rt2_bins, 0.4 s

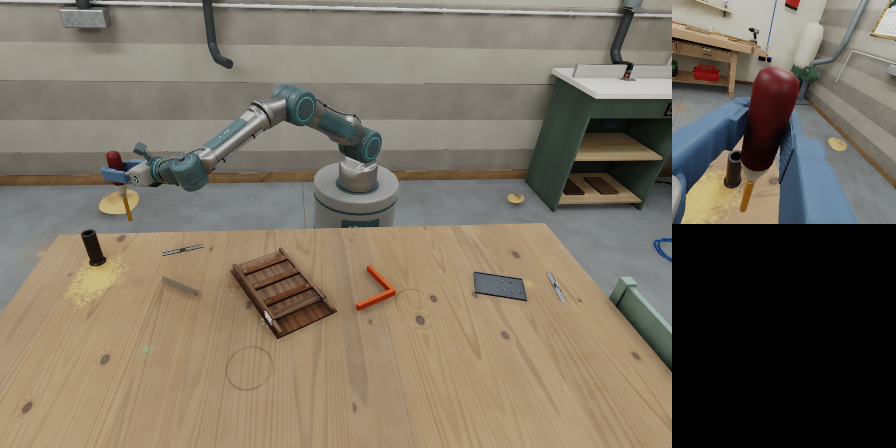R 399 -737 1080, -46 -87 -17, -89 46 -1, 32. Base. Camera 1536 -269 1654, -82 10 -56, 10 99 3

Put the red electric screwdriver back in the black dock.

0 128 128 128 128 128 128 191 130 53 128
